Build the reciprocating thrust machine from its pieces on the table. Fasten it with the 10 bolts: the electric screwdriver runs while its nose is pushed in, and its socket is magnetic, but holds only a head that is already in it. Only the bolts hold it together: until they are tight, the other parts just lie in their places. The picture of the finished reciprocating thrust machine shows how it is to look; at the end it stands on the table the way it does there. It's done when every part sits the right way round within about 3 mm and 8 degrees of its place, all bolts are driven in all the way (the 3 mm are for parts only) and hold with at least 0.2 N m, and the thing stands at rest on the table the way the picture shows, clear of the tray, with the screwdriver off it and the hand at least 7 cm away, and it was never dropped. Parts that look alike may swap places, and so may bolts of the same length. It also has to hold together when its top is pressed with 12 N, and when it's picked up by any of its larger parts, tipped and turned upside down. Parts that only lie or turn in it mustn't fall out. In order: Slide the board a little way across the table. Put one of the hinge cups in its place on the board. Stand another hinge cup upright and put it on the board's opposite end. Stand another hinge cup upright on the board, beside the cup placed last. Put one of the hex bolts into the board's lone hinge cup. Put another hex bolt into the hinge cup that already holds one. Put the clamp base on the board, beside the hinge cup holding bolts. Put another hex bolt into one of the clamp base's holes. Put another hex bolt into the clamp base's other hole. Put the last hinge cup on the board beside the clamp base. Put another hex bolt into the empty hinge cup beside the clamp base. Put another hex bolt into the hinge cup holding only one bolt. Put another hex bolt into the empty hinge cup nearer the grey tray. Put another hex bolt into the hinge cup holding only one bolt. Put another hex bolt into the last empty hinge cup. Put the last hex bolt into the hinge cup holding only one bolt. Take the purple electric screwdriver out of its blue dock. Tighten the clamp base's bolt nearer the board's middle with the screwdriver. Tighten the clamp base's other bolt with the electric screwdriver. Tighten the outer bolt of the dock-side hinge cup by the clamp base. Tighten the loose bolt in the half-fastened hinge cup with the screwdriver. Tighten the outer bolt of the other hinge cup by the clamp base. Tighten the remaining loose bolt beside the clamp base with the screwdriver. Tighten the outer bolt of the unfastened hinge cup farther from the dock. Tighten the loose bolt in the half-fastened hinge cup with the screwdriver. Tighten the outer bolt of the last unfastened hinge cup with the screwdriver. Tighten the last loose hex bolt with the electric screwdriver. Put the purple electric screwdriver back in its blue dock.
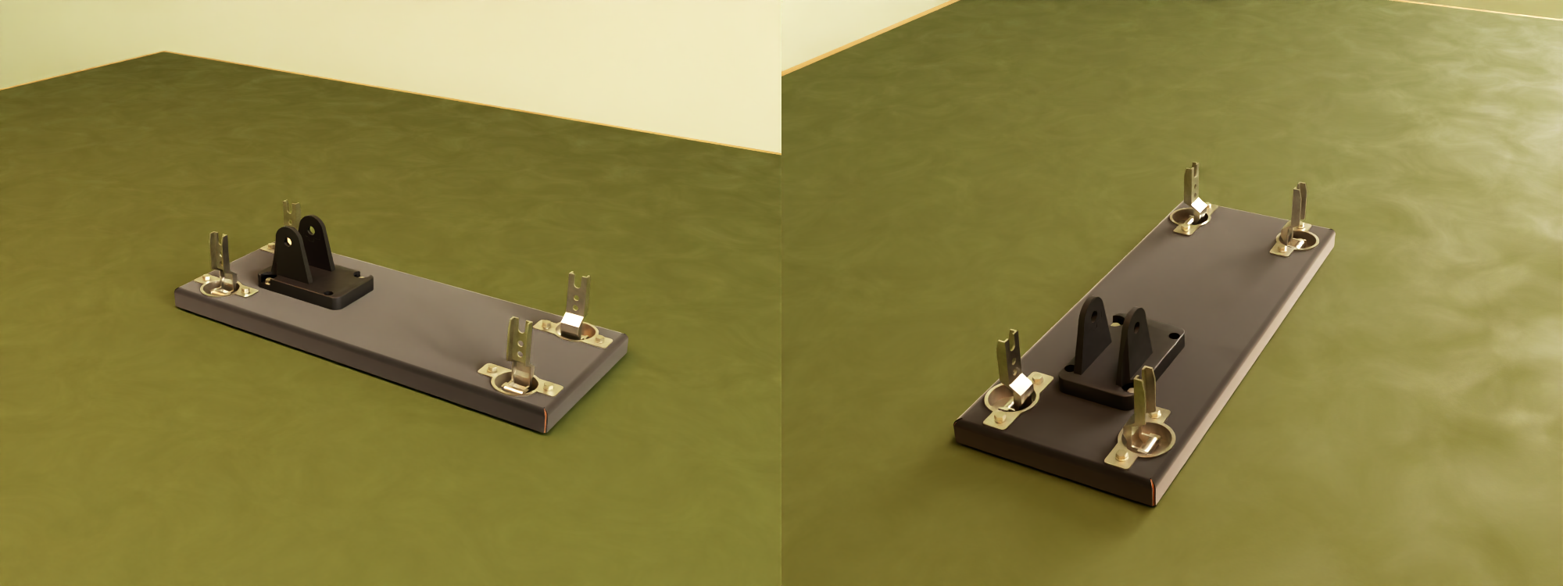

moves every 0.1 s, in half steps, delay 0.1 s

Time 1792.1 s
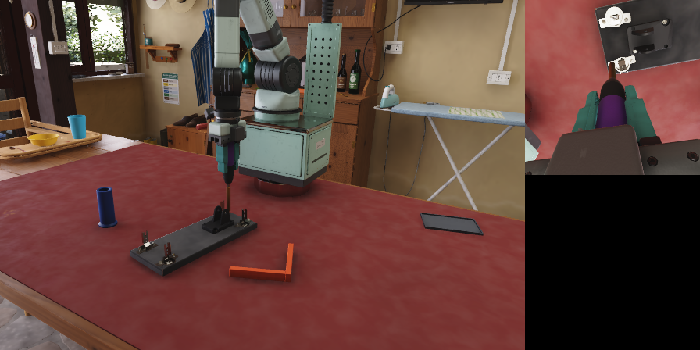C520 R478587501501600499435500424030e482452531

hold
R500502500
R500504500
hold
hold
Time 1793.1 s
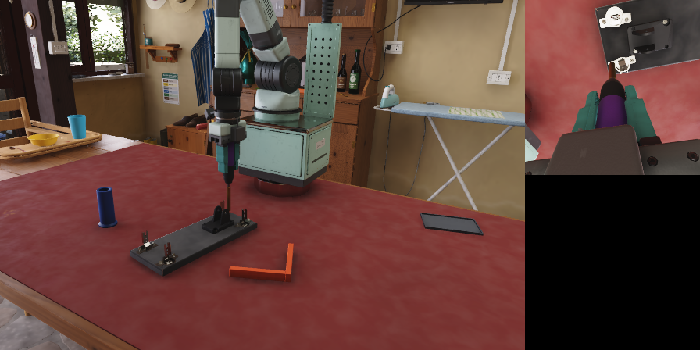C520 R478587501500600500435500424030e482452531

hold
hold
R500502500
R501500498
R501498498
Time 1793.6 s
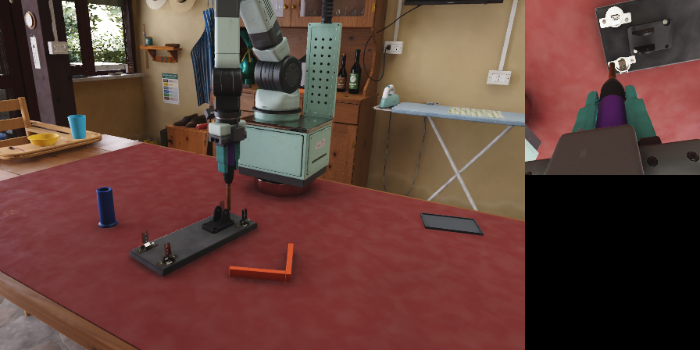C520 R479587501500600500435500424030e482452531

R497498501
R496498505
hold
R500500500
R500504500
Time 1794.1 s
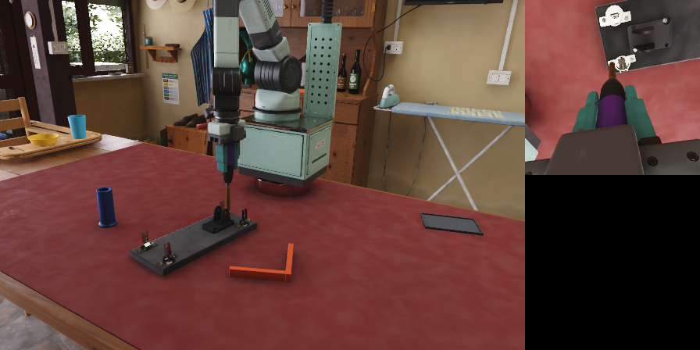C520 R478587502501600499435500424030e482452531

hold
hold
hold
hold
hold
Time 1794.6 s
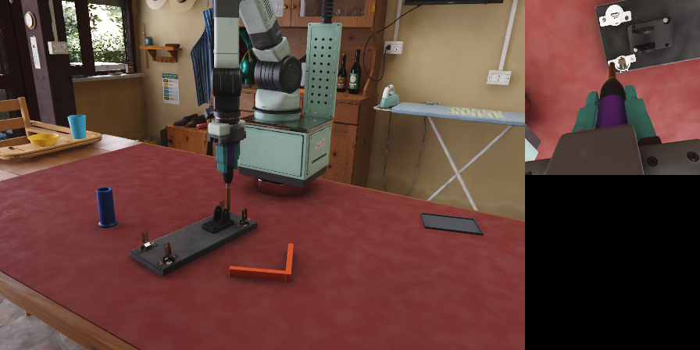C520 R478587502500600500435500424030e482452531

hold
hold
hold
hold
hold
